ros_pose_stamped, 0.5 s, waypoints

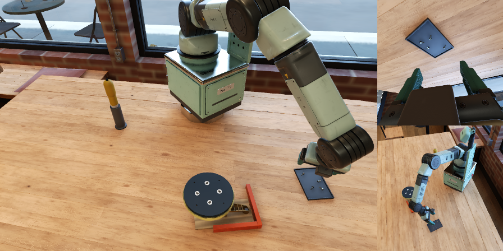R -37 502 103, -44 -27 -86, 53 -85 0, 80. Camera 496 680 667, -39 -63 -67, -83 55 -4
pose: {position: {x: -0.0371, y: 0.5018, z: 0.1030}, orientation: {x: 0.927, y: 0.263, z: -0.256, w: 0.074}}
gripper: {position: 0.0798}

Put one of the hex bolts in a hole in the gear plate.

pose: {position: {x: -0.0594, y: 0.5044, z: 0.0790}, orientation: {x: 0.919, y: 0.295, z: -0.248, w: 0.082}}
